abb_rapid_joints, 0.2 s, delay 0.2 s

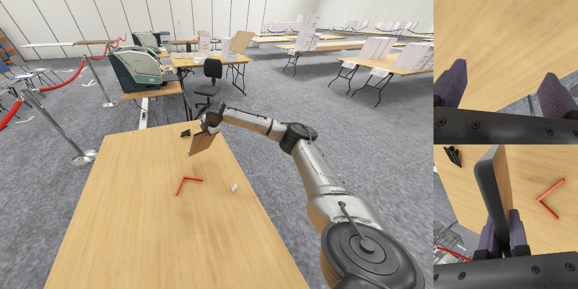R joints 68 70 -61 89 65 -76 -51, 584 -544 1096, 44 -17 -88, -82 33 -47, 13. L joints -26 61 10 143 60 -100 41, 251 370 945, 0 0 -100, 0 100 0, 94. Torso joints 391. Base. Head -56 42. Camera 207 -69 1548, 42 -62 -67, -83 -56 0
T_ROB_R: MoveAbsJ [68.3,69.8,-61.0,88.7,65.1,-75.9,-50.6], vmax, fine, tool0;
T_ROB_R: g_MoveTo 12.8;
T_ROB_L: MoveAbsJ [-25.9,61.2,10.2,143.1,60.1,-100.0,41.3], vmax, fine, tool0;
T_ROB_L: g_MoveTo 94.0;
Set_torso [391.0];
Set_base [0.0,0.0,0.0];
Set_head [-56.1,41.8];

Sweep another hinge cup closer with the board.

T_ROB_R: MoveAbsJ [70.8,60.3,-60.6,71.5,62.6,-71.6,-61.0], vmax, fine, tool0;
T_ROB_R: g_MoveTo 0.3;
T_ROB_L: MoveAbsJ [-25.8,61.2,10.1,143.1,60.1,-100.0,41.3], vmax, fine, tool0;
